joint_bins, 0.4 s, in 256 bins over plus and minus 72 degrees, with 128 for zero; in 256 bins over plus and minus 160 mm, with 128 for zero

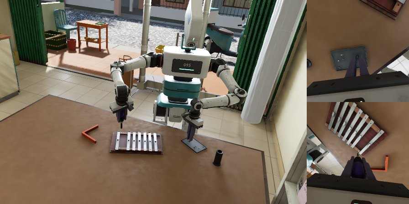R joints 86 48 -88 65 -86 110 -17, 464 -397 922, -39 -3 -92, 53 -82 -20, 30. L joints 70 21 -89 95 -110 85 22, 425 51 791, 0 0 -100, -79 -61 0, 11. Torso joints 360. Base. Camera 1704 -251 1703, -89 3 -46, -2 100 9

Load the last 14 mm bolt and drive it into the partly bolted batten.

128 128 128 128 128 128 128 41 123 126 134 128 124 133 185 27 128 128 128 128
